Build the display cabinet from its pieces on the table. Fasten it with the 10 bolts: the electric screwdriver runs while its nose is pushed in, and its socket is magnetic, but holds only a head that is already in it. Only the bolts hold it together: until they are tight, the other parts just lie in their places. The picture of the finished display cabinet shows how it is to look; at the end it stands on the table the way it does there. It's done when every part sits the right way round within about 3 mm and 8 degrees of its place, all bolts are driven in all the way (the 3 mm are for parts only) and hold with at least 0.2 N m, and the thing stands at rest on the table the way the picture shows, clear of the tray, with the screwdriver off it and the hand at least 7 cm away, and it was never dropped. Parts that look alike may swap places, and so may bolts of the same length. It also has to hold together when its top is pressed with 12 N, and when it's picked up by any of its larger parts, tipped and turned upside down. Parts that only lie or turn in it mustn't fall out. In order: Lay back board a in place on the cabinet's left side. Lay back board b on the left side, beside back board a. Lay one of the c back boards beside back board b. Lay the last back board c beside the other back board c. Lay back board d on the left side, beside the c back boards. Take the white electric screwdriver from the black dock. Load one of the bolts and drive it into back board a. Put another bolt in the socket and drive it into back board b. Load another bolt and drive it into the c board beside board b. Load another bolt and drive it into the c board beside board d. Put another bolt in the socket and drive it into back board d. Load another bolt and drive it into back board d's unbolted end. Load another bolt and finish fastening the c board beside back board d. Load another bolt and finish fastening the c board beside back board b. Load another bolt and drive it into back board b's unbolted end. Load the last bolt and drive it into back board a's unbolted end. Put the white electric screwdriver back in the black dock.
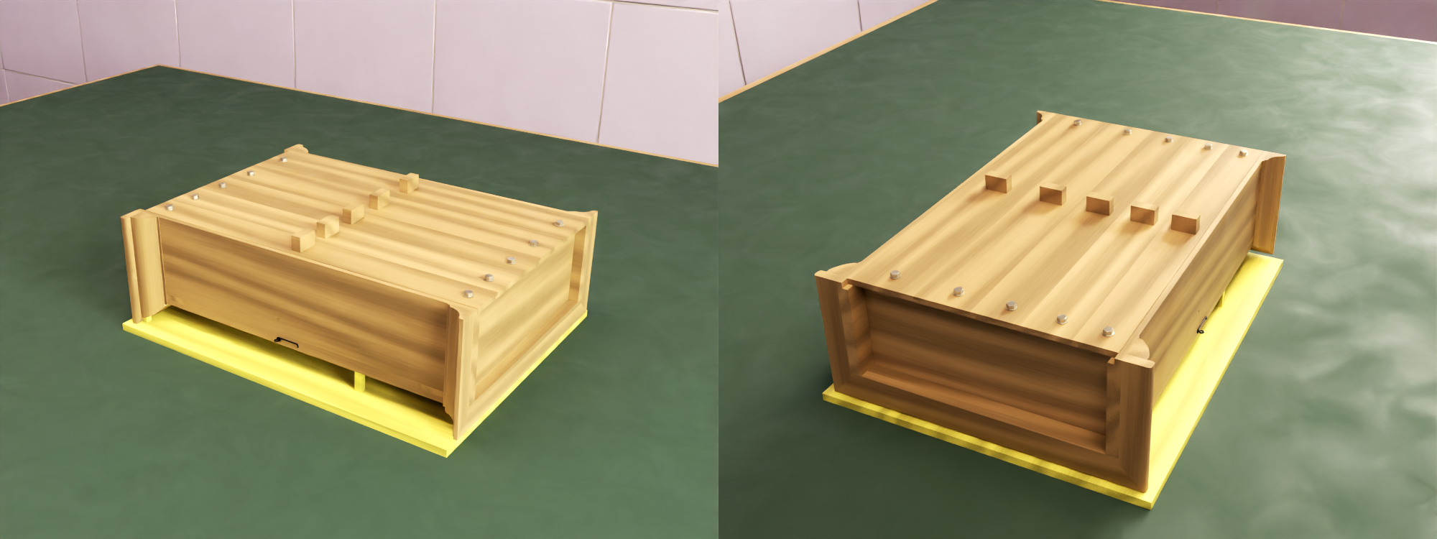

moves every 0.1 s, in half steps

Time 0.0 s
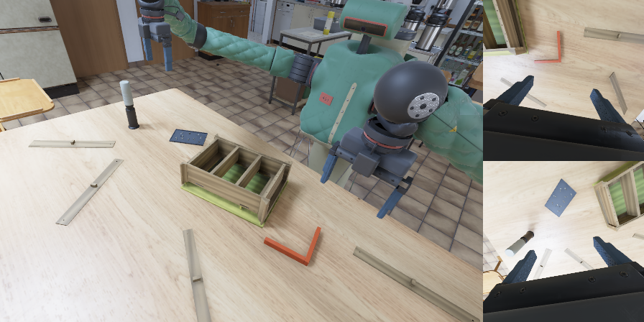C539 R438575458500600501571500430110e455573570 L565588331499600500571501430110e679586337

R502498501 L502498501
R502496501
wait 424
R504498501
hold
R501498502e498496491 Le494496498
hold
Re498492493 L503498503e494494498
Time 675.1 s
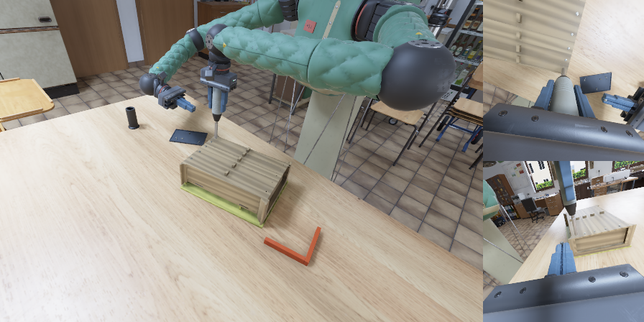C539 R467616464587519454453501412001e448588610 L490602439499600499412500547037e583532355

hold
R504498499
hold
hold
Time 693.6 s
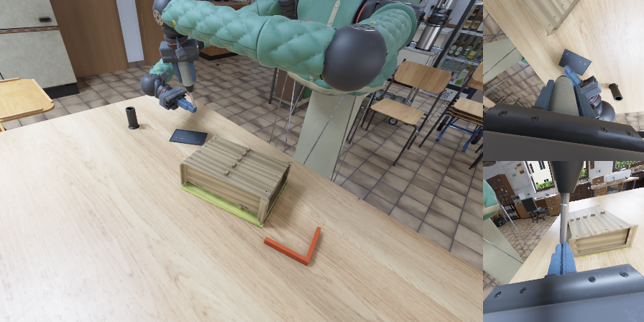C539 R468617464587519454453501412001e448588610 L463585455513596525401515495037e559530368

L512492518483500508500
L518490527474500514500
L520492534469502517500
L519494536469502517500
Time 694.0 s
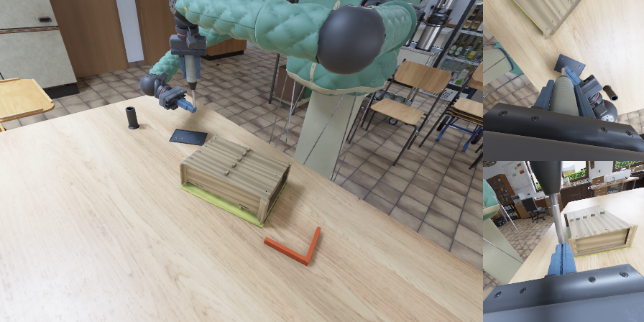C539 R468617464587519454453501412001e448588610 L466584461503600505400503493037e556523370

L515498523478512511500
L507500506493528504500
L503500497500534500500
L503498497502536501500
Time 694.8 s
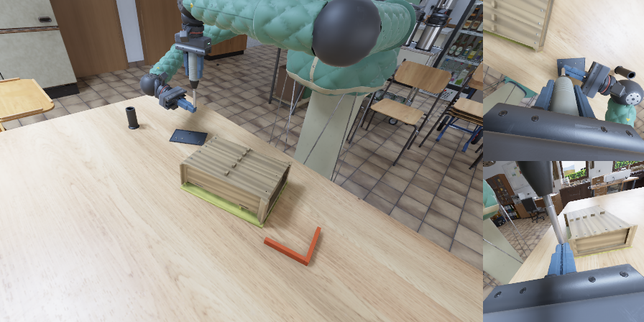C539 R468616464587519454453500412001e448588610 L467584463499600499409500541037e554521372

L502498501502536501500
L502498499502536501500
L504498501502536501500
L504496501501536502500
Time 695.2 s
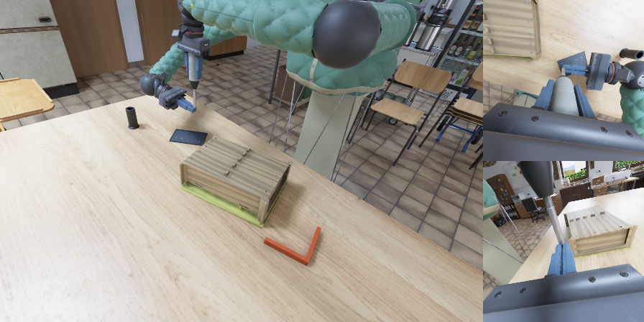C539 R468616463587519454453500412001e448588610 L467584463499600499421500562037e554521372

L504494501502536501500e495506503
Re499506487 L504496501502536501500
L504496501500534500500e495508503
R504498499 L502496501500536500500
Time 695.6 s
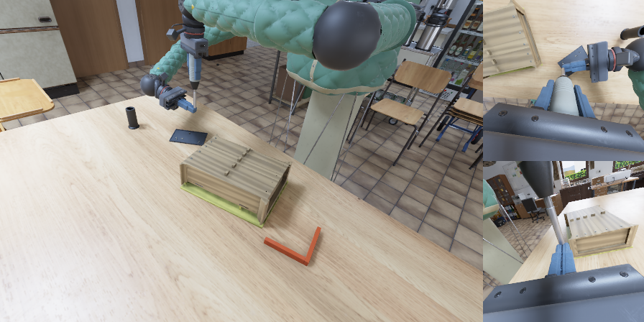C539 R468616463587519454453500412001e448588610 L467584463499600499444500583037e554522372

L500490500502536501500
L504498499502534501500
L504496499502522501500
L504498501
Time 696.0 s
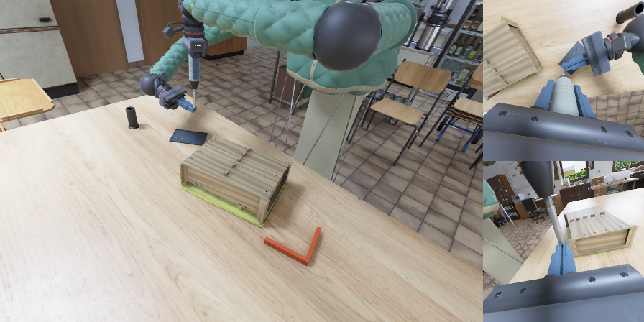C539 R468616463587519454453501412001e448587610 L467584462499600500462500592037e555522371

L505498503500502500500
hold
L504496501502500501500
hold
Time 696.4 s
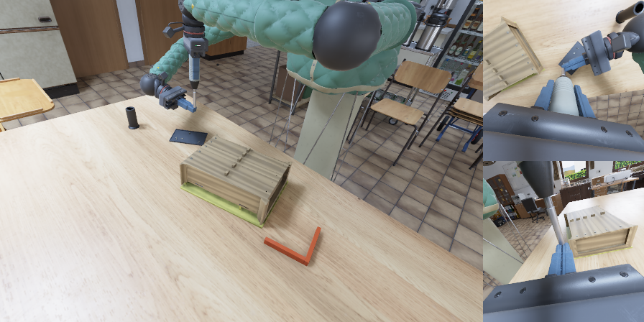C539 R468616464587519454453500412001e448587610 L467584463498600499462500593037e554522371

hold
hold
hold
hold
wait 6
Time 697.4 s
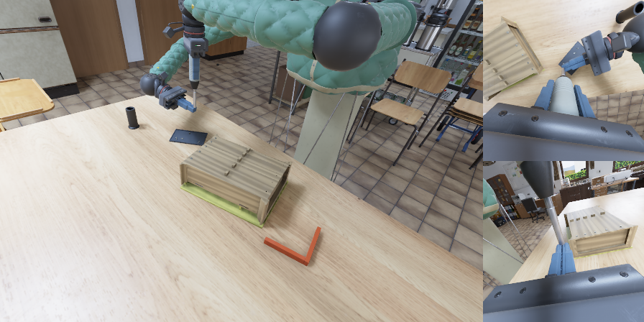C539 R468616463587519454453500412000e448587610 L467584463498600499462500593037e555522371

hold
hold
hold
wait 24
R502498499500500500514
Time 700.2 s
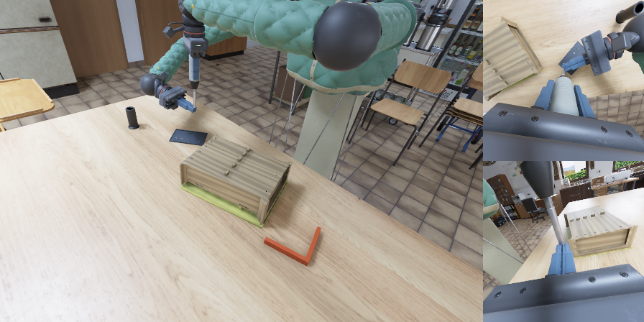C539 R468616463587519454453500412000e448587610 L467584463498600499462500593037e555522371

R502498499500500500509
L504496501
hold
hold
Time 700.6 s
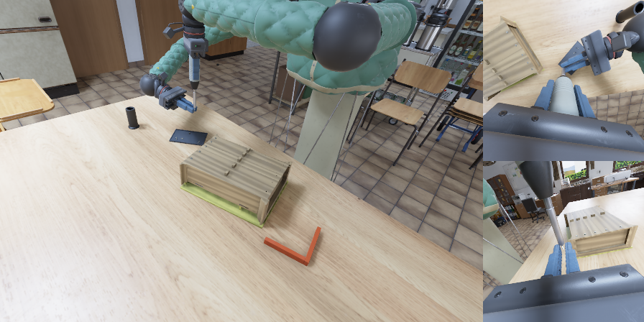C539 R468616463587519454453500412009e448587610 L467585463498600500462500593037e555522371

hold
R499496502 L506494500
R490494506 L514488495
R478496513 L524484488
R464502519503502505500 L537480479500498500500
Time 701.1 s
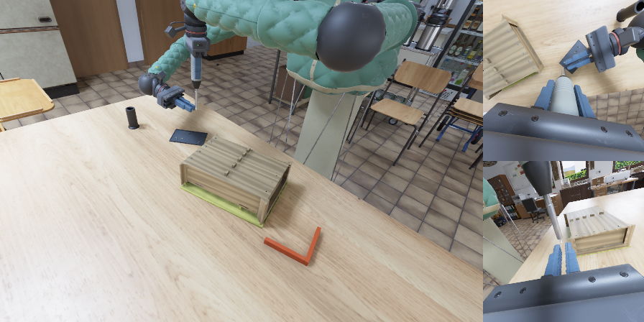C539 R465616465587519454453500412009e448586610 L469583462499600500462499593037e557522370

R458514520507506514500 L549480472500494500500
R460532516518512534500 L564484463500490500500
R472550511530516549500 L571488457500486500500e564500463
R481552507537520555500e473432501 L574492454500484500500
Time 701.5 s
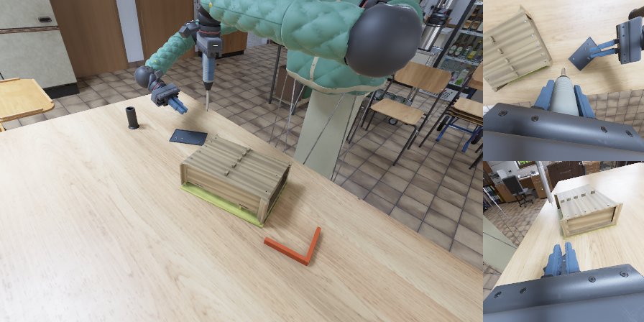C539 R456624468576544452446501416009e445578615 L482581454498600500456499590037e570521362

R486552507541522556500 L576494454500482500500
R484548506541520554500 L577496452500480500500
R486548507544520553500 L575502450501480498500
R485544509546520552500 L572502449501478498500
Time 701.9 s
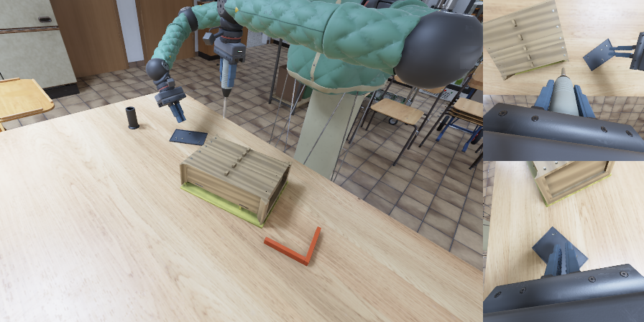C539 R453636469542583463433501426009e440563612 L498581443498600500443499582037e588522353

R485542510545520547500 L574502449500478500500e584506473
R489540511543518542500 L577504450500478500500
R493536511538516537500 L581506453500478500500
R497536512532512527500 L576510454500478500500
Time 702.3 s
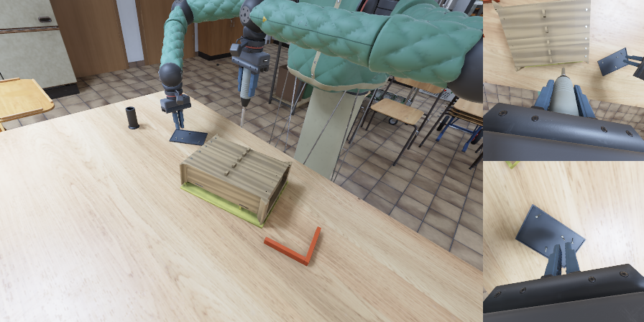C539 R450646472509599489423500436009e436555598 L515583432498600500430499571037e609523347

R498530508524508519500 L570504454500478500500
R500528506514504510500 L572504455501478498500
R501520502 L574504455499480498500e594504496
R501510502e497514487 L576506456498482499500
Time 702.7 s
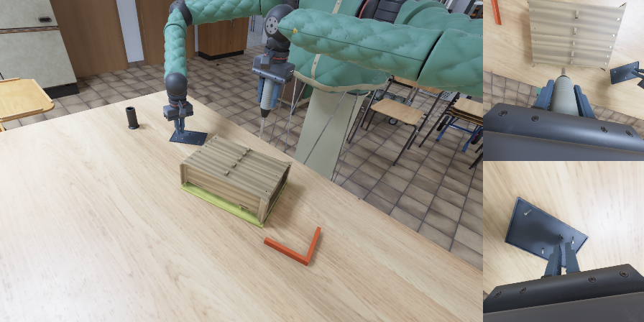C539 R450652472500600500420500439009e435556591 L531586421499600500419499559037e632524345

L578508457500482500500
L571510459500486500500
L561514466499490498500
L546516473499492498500
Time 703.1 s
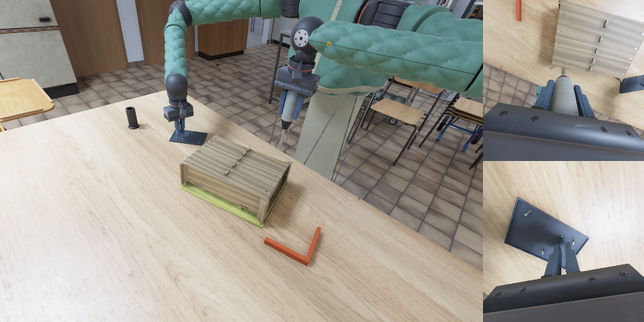C539 R450652472500600500421500439009e435556591 L545589412498600499413499550037e655527347

L532516482500494500500
L518516488
L508512494e502500501
L502504501
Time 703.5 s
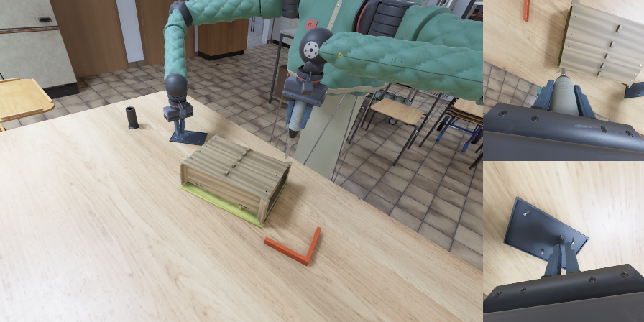C539 R450652472500600500421501439009e435556591 L551594408499600499412499547037e662528348

hold
hold
hold
hold
hold
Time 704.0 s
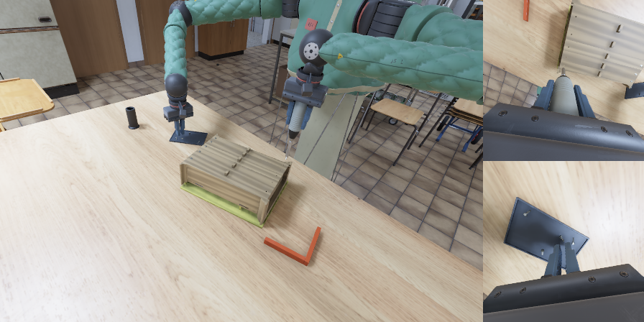C539 R450652472500600500421501439009e435556591 L551594408499600499412499547037e662528348

L499496502
hold
hold
hold
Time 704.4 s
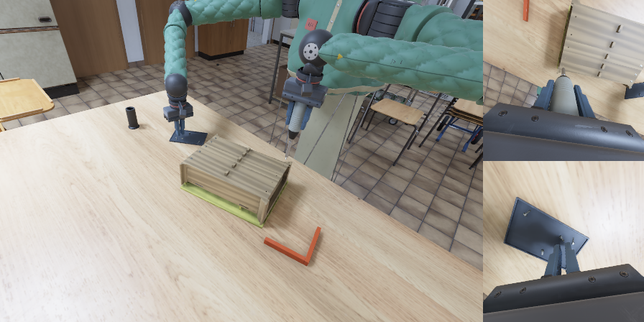C539 R450652472500600500421501439009e435556591 L551594407499600499412499547037e662528348

hold
hold
hold
hold
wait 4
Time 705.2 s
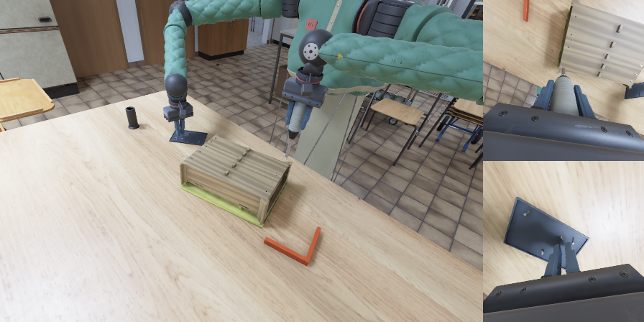C539 R450652472500600500421501439009e435556591 L551594407499600499412499547037e662528348

hold
hold
hold
hold
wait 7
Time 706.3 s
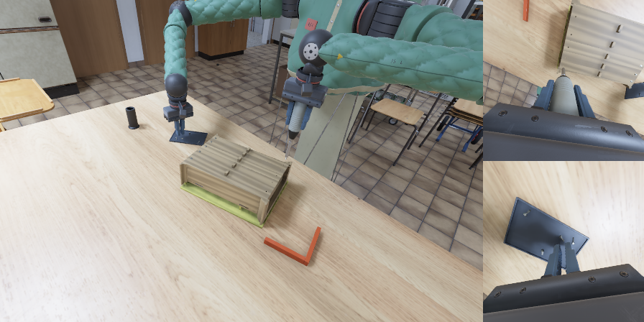C539 R450652472500600500421501439009e435556591 L551594407499600499412499547037e662528348

hold
hold
hold
hold
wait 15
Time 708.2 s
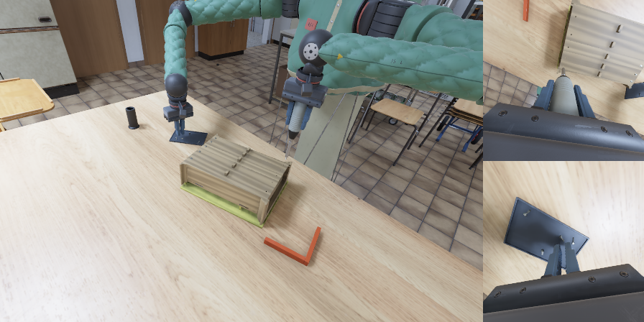C539 R450652472500600500421501439009e435556591 L551594407499600499412499547037e662528348

hold
hold
hold
hold
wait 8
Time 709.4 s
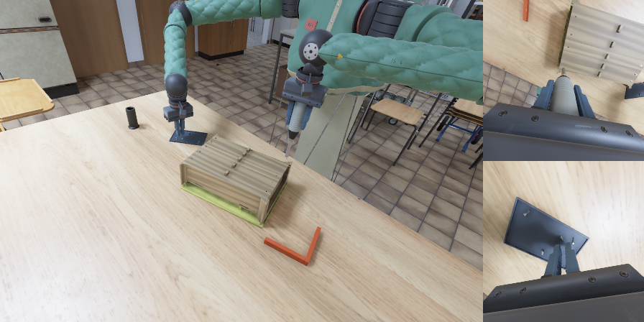C539 R450652472500600500421501439009e435556591 L551594407499600499412499547037e662528348

hold
hold
hold
hold
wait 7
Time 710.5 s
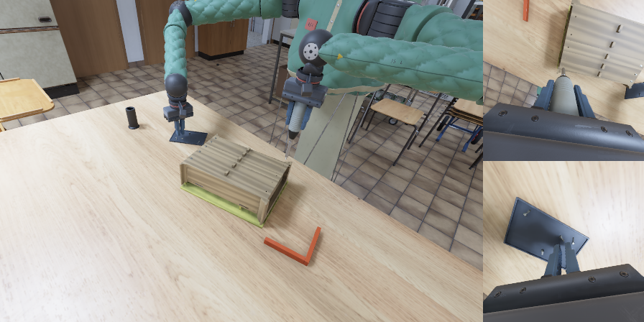C539 R450652472500600500421501439009e435556591 L551594407499600499412499547037e662528348

hold
hold
hold
hold
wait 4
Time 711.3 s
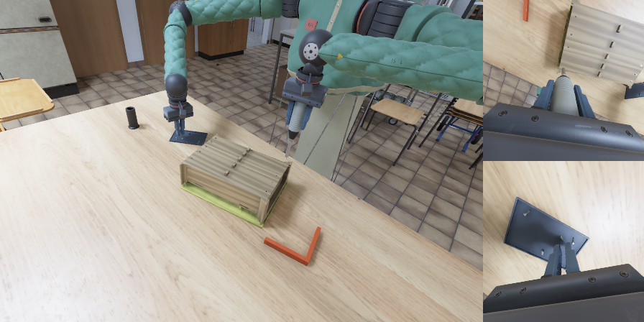C539 R450652472500600500421501439009e435556591 L551594407499600499412499547037e662528348

hold
hold
hold
hold
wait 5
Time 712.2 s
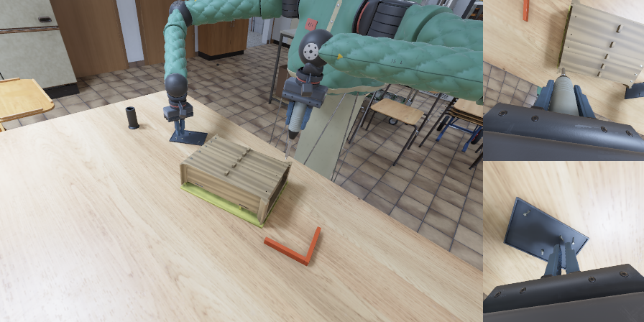C539 R450652472500600500421501439009e435556591 L551594407499600499412499547037e662528348

hold
hold
hold
hold
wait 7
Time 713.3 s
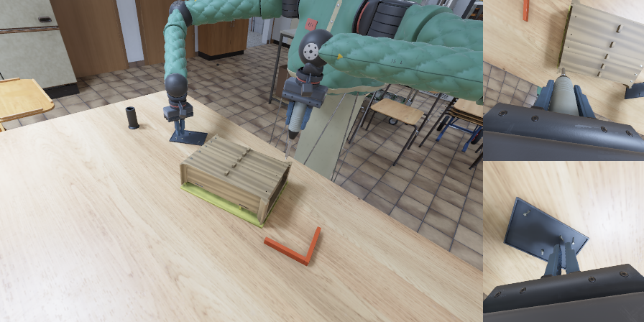C539 R450652472500600500421501439009e435556591 L551594407499600499412499547037e662528348

hold
R502500501500498500500 L501496502
R502504499500494500500 L499504502
R504508499500490500500 L498510501
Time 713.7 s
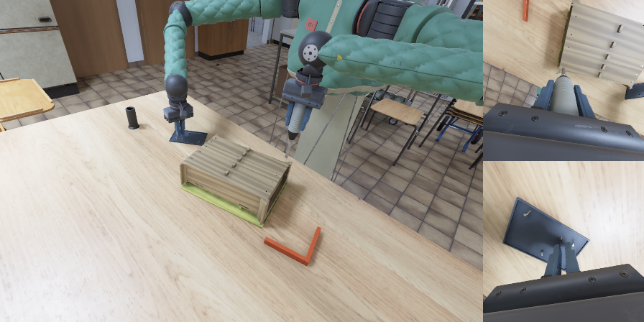C539 R450653472501600500422501438009e435557590 L551595407499600499412499547037e662529348

R504512499500488500500 L498516499
R502514499500492500500 L498516499
R502512501 L501512502
R501506502 L503506505
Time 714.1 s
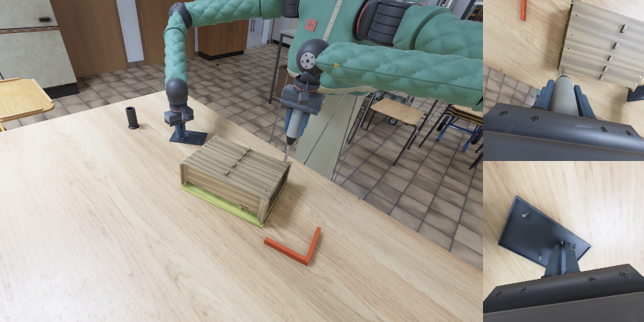C539 R451657471501600501426501433009e435558589 L551600407499600499412499547037e662530348

L504502507
R499498502498498501491 L503500505
L498498499
R501498502500500500500 L497498497
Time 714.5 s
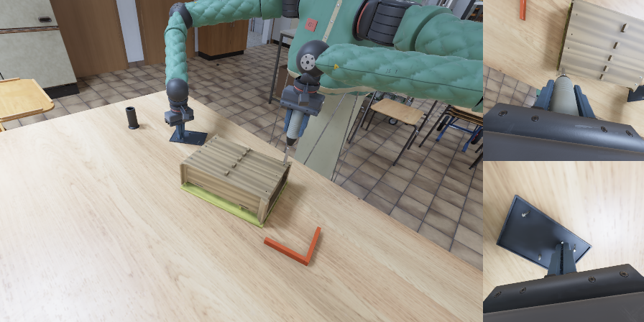C539 R451657471500600500426500433002e435558589 L551600407499600499412499547037e662531348

L502498499
hold
L500494506
L498494506
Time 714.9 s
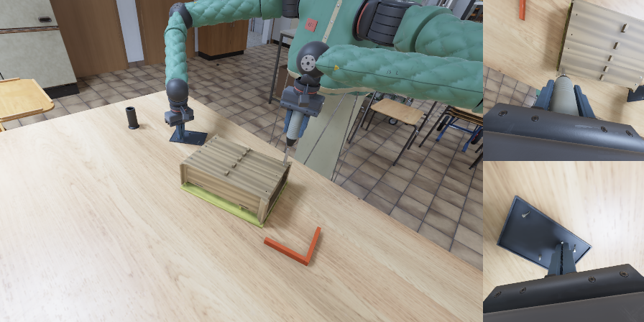C539 R451657471500600500426500433001e435558589 L551600407499600499412499547037e662531348

L498496499
L501496496
L504494501498500499500
L505494505
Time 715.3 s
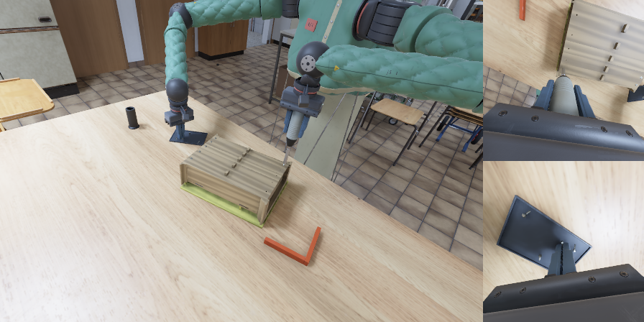C539 R451657471500600500426500433001e435558589 L551601406499600500412499547037e662531348

L498496508
L495496505
L499496498
L503496497
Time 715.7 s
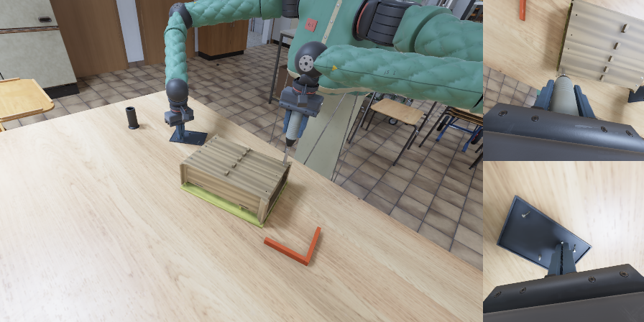C539 R451657471500600500426500433001e435558589 L550601406499600500412500547037e661531348

L503498503
hold
hold
hold
hold
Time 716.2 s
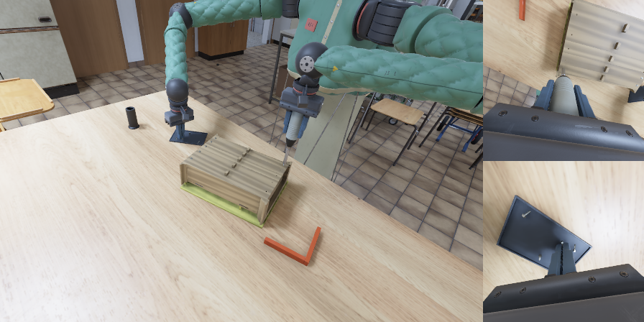C539 R451657471500600500426500433001e435558589 L551601407499600499412499547037e661531348

hold
hold
hold
hold
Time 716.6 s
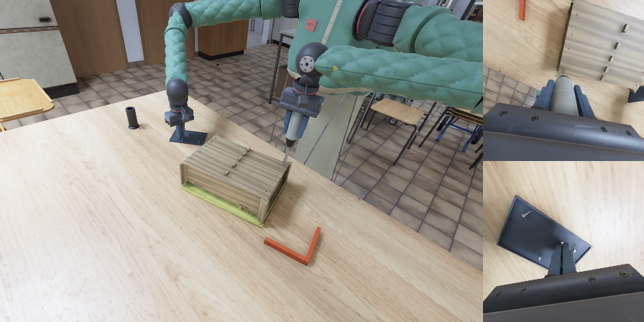C539 R451657471500600500426500433001e435558589 L551601407499600499412499547037e661531348

R499496502
R501486502 L501498502
R502472501 L501500502
R502458501493498494500 L501502502
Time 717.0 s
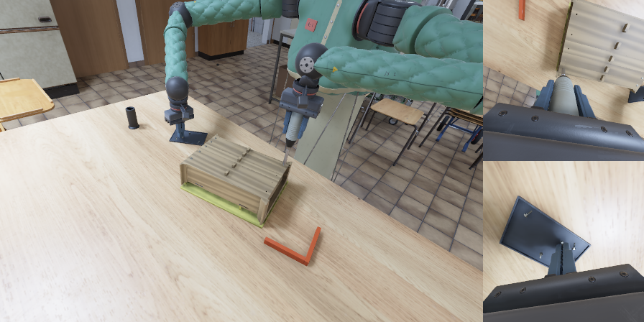C539 R451654471500600500426500433001e435557589 L551602407499600499412499547037e662531348

R504446499485496486500 L501502502
R509440498474492472500 L501504502
R514436493463486461500 L501504502
R512436493455484453500 L501504502
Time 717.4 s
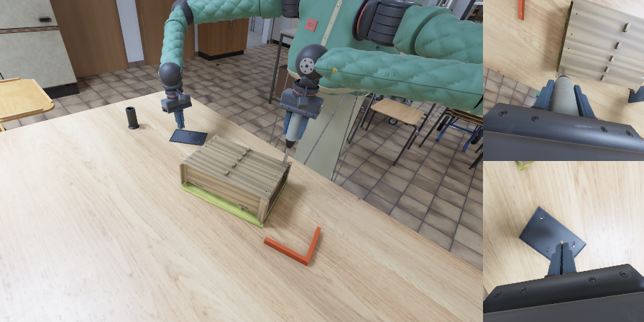C539 R452642470519597483431501428001e436556602 L551602407499600499412499547037e661532348

R510436494454484448500
R509438496456484447500
R511438497457484445500
R517438492459484444500e522562512
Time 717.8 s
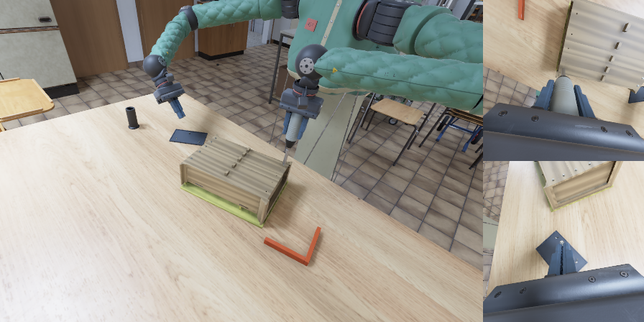C539 R455628469556572459440501420001e441565614 L551602407499600499412499547037e662532348

R525440490461484444500
R537450487466486450500
R543466485473488455500
R544478483477490463500 L502502501
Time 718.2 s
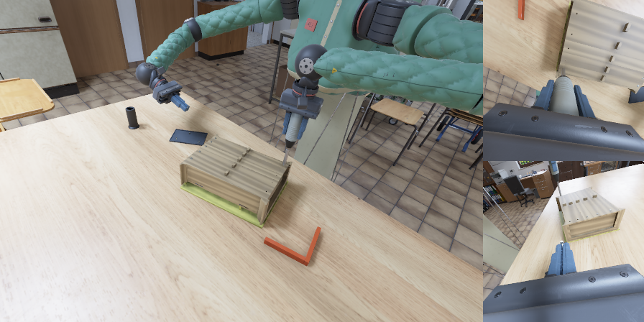C539 R461617466581535453450500414001e445578613 L551602407499600499412499547037e661532348

R542488482483492471500
R535494486490494483500
R523498490e502514478
R511500497501500498500
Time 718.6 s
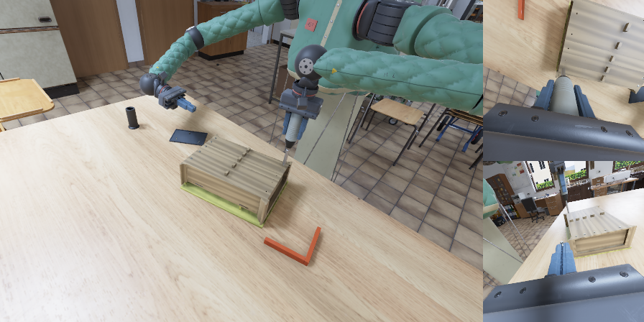C539 R467616463587519454453500412001e447586609 L550603407499600499412499547037e661532348

hold
hold
hold
hold
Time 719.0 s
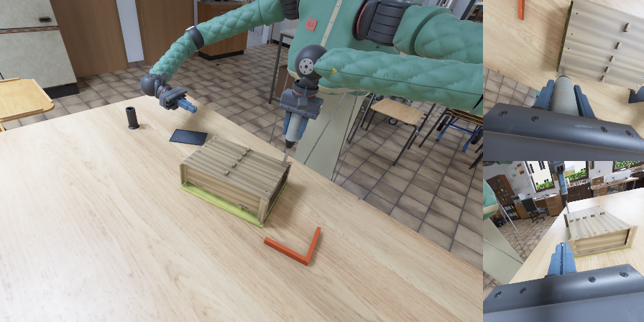C539 R468616463587519454453501412001e447586609 L551603407499600499412499547037e661532348

hold
hold
hold
hold
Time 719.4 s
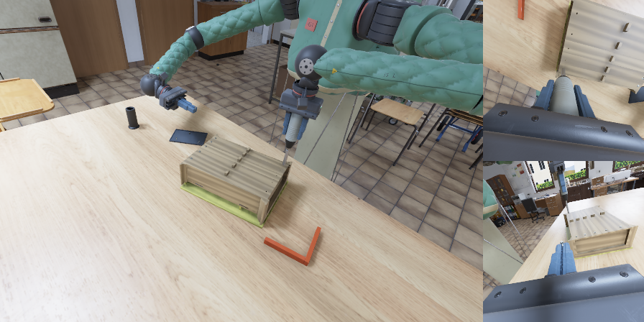C539 R468616463587519454453501412001e447586609 L551603407499600499412499547037e661532348

hold
hold
L501502502
L501504502
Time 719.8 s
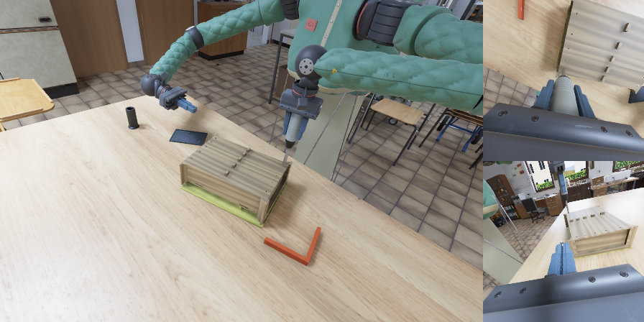C539 R468616463587519454453501412001e447586609 L551603407499600499412499547037e661532348

L502504501
hold
hold
hold
